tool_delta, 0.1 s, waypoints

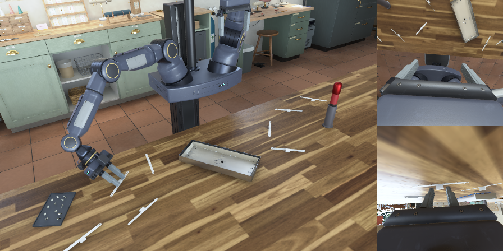R -308 721 784, 72 66 -21, 29 0 96, 30. L 165 266 1118, 0 100 0, -88 0 -48, 110. Base. Camera 742, -3 53 85, 100 6 0

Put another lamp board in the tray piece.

R496500499500514500500 L500500500 B500500500
